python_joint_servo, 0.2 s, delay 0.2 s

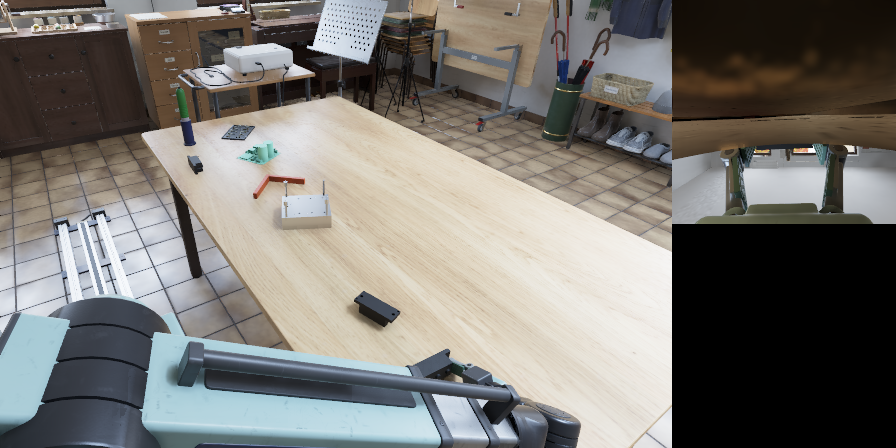R joints 20 64 55 27 59 -91 60, 525 36 778, 7 89 -46, -100 8 0, 65. Torso joints 630. Base. Camera 95 -276 1428, 47 69 -55, 83 -55 1
arm.servo_j([0.347, 1.116, 0.055, 0.027, 1.034, -1.580, 1.053])
arm.gripper.move(0.065)
torso.move(0.630)
base.move(0.000, 0.000, 0.000)

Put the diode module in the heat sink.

arm.servo_j([0.330, 1.167, 0.049, 0.020, 1.029, -1.595, 1.101])
arm.gripper.move(0.056)
